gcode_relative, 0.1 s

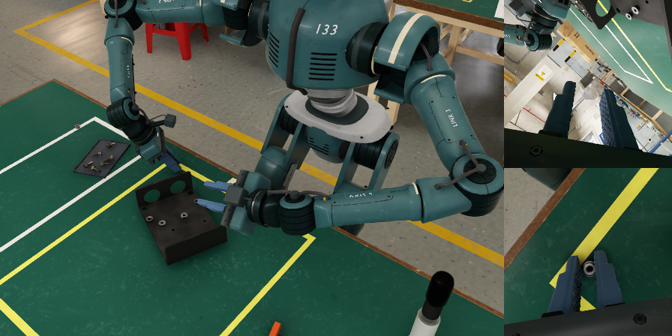R 309 -253 15, -38 32 -87, 64 77 0, 15. L 468 24 188, 7 -96 -28, 83 21 -52, 27. Base. Camera 964 535 867, -59 -47 -65, -62 79 -1

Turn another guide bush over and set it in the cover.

T1 G91 G1 X0.0 Y0.0 Z0.0 A0.0 B0.0 C0.0 S0.0
T2 G91 G1 X0.1 Y4.0 Z3.7 A-4.2 B2.8 C0.6 S27.0
